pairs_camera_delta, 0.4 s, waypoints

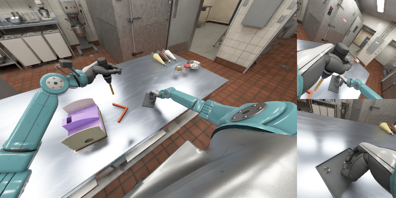R 8 12 827, -49 67 56, -23 -71 66, 3, tips 17 34 106, 18 60 108, 7 44 75. L -132 -127 438, 95 2 31, 19 74 -65, 0, tips 15 -43 122, 21 -47 124, 5 -41 122. Base. Head -36 47. Camera 613, 0 -68 -73

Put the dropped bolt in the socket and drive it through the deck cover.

R: position x=+1 y=+1 z=+2 grip=-1 thumb thumb_x=+0 thumb_y=+1 thumb_z=+0 index index_x=+0 index_y=-2 index_z=-1 middle middle_x=+0 middle_y=+0 middle_z=-1 | L: position x=+0 y=+0 z=+0 rotation rx=-0.1 ry=-0.2 rz=+0.2 thumb thumb_x=+11 thumb_y=-32 thumb_z=-18 index index_x=-4 index_y=+32 index_z=-21 middle middle_x=+1 middle_y=+7 middle_z=-5 | base forward=+0 left=+0 turn_left=+0.0
